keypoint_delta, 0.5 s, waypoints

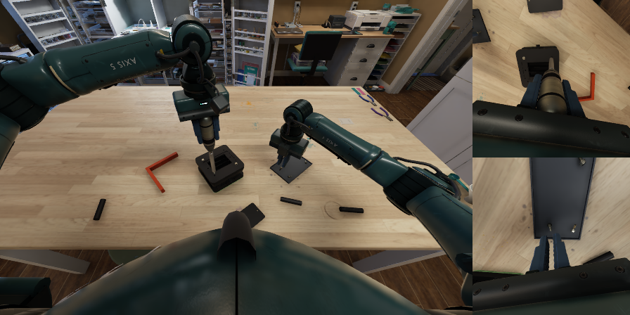R 169 467 395, 0 100 0, 81 0 -59, 9. L -73 285 329, 1 100 0, -94 0 -34, 33. Base. Head 0 48. Camera 1281, 0 74 67, 100 0 0

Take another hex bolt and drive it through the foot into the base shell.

R499510501496500502503500497 L500500500531499511469499489 B500500500 E500500
